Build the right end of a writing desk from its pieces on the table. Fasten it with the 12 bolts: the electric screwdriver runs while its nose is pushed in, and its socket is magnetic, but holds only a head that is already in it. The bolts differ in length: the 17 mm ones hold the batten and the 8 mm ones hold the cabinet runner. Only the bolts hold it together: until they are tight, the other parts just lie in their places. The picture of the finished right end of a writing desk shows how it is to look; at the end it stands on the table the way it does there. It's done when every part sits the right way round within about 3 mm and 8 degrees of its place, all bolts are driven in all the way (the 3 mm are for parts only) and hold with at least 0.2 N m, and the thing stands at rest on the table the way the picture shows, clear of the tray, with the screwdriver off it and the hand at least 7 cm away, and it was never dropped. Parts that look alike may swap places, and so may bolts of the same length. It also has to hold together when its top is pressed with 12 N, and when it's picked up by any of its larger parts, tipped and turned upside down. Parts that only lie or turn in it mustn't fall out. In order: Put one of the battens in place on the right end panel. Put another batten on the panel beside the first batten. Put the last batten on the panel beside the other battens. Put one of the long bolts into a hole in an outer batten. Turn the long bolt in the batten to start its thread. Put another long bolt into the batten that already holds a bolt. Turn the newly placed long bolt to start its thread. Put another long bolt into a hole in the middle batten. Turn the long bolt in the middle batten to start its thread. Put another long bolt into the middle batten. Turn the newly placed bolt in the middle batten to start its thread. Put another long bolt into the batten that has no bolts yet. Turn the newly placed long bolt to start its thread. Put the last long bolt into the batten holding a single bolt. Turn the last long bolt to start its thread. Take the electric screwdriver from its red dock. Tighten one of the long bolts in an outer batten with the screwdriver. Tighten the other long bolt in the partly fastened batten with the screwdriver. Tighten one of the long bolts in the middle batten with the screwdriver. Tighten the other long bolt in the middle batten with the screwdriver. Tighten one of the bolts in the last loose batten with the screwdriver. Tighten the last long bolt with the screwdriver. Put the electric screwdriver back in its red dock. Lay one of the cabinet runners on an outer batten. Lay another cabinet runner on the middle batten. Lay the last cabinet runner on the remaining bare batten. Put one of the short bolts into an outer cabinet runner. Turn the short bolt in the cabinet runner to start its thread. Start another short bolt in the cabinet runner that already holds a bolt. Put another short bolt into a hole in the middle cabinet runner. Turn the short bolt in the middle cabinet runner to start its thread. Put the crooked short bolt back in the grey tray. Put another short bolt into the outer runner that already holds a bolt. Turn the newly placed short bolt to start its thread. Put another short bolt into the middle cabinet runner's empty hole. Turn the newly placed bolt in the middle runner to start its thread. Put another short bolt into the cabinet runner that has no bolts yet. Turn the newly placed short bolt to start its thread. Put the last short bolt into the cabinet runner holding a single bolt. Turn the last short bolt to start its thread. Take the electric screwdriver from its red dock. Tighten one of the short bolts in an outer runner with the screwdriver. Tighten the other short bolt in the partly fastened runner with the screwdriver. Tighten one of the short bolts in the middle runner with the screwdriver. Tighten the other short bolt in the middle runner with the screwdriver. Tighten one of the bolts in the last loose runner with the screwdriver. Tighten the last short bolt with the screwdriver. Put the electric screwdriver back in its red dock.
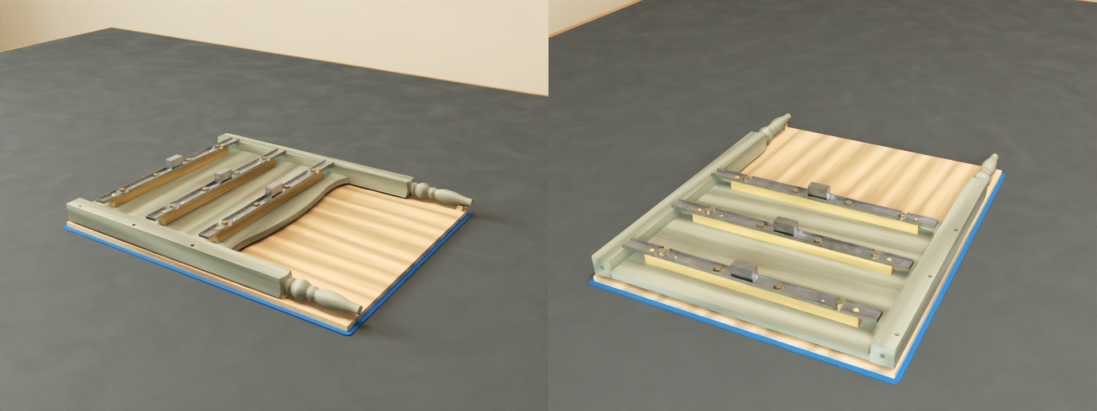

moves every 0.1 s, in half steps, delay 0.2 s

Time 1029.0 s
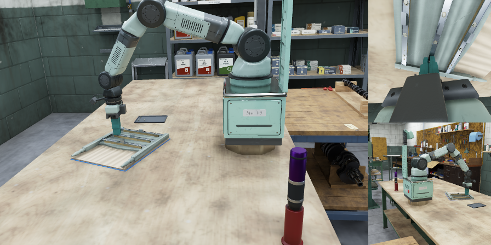C519 R425622576500600500496500400005e474501556

hold
hold
hold
hold
hold
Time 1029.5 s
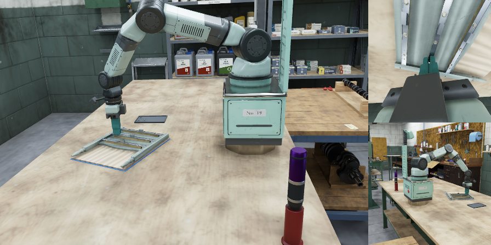C519 R425622576500600500497500400005e474504547

hold
hold
hold
hold
hold
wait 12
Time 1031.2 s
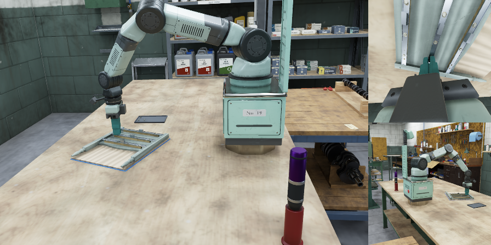C519 R425622576500600500497500400005e474504547

hold
hold
hold
hold
R500502500500498500504
hold
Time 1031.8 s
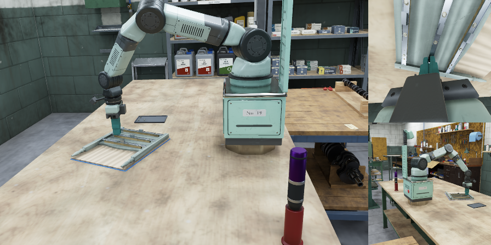C519 R425622576500600500497500400005e474504547

hold
R500500500500500500500
hold
R500498500
hold
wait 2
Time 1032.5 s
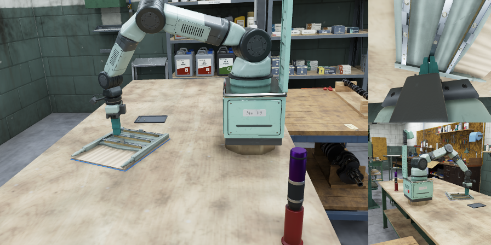C519 R425622576500600500497500400005e474504547

hold
hold
hold
hold
hold
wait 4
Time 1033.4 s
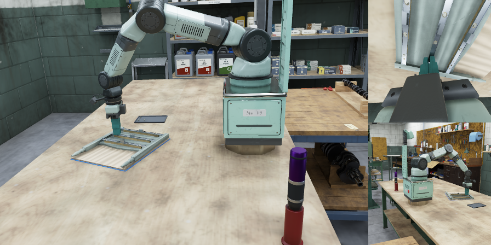C519 R425622576500600500497500400005e474504547

R498496501500500500514
R498496501500500500509
hold
R502500499
hold
